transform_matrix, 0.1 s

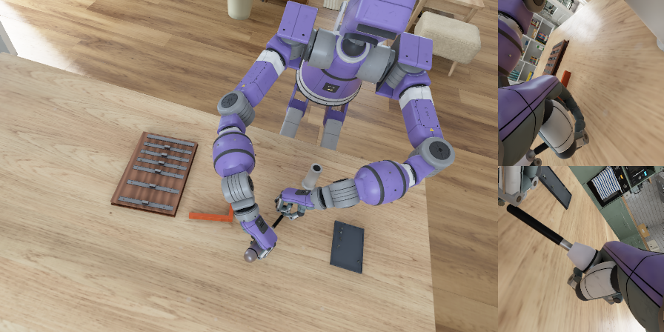R 729 -110 30, 35 -3 -93, 27 96 7, 0, tips 36 64 102, 20 37 69, 5 36 68, -9 33 63. L 578 -62 19, 36 -19 -92, 37 93 -5, 0, tips 18 -40 106, 19 -53 108, 7 -45 63, -10 -43 55. Base. Camera 1077 -156 902, -59 -5 -81, -26 96 13
right matrix: -0.897 0.265 0.354 0.729 0.271 0.962 -0.034 -0.110 -0.349 0.065 -0.935 0.030; gripper: 0.000; thumb: 0.036 0.064 0.102; index: 0.020 0.037 0.069; middle: 0.005 0.036 0.068; ring: -0.009 0.033 0.063
left matrix: -0.860 0.365 0.355 0.578 0.317 0.930 -0.188 -0.062 -0.399 -0.049 -0.916 0.019; gripper: 0.000; thumb: 0.018 -0.040 0.106; index: 0.019 -0.053 0.108; middle: 0.007 -0.045 0.063; ring: -0.010 -0.043 0.055
base: 0.000 0.000 0.000

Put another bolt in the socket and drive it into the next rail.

right matrix: -0.898 0.265 0.352 0.728 0.271 0.962 -0.034 -0.110 -0.348 0.065 -0.935 0.031; thumb: 0.035 0.066 0.101; index: 0.021 0.046 0.056; middle: 0.005 0.044 0.059; ring: -0.009 0.043 0.056
left matrix: -0.860 0.366 0.355 0.578 0.317 0.929 -0.189 -0.062 -0.399 -0.050 -0.915 0.019; thumb: 0.018 -0.045 0.104; index: 0.020 -0.048 0.105; ring: -0.010 -0.042 0.056
